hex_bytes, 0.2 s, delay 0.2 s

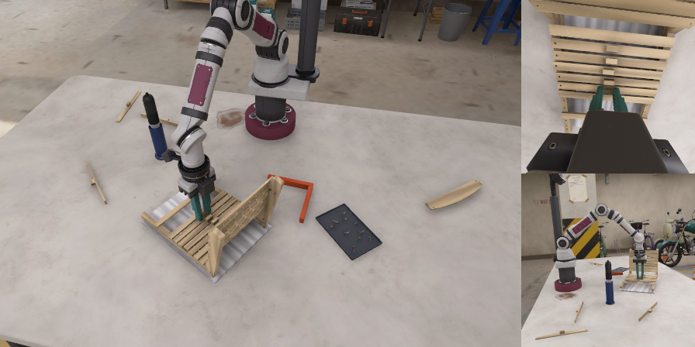R -148 716 584, 0 100 -1, -64 0 -77, 17. Camera 765, 0 70 71, 100 1 0

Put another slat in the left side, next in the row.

8007FF8007F4802800994
